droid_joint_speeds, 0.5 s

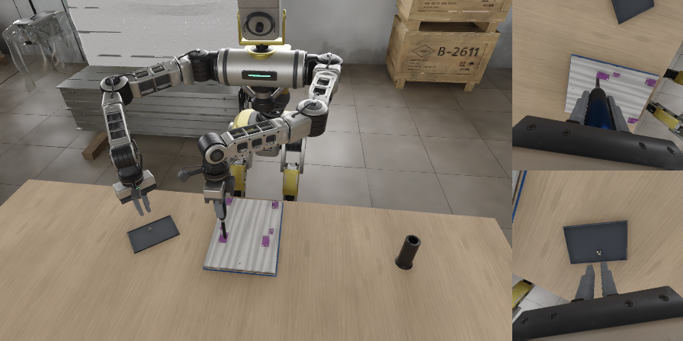R joints 85 54 -99 86 -91 75 -16, 489 -315 848, 2 3 -100, 74 -68 -1, 13. L joints 87 -4 -87 52 -94 91 -31, 520 -48 923, 0 0 -100, -100 -4 0, 31. Torso joints 391. Base. Camera 1140 176 1590, -76 -15 -63, -17 99 -3

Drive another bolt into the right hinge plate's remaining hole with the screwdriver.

[0.01, 0.00, 0.00, 0.00, -0.02, 0.03, 0.02, 0.88, 0.00, 0.00, 0.00, 0.00, 0.00, 0.00, 0.00, 1.00, 0.000, 0.000, 0.000, 0.000]
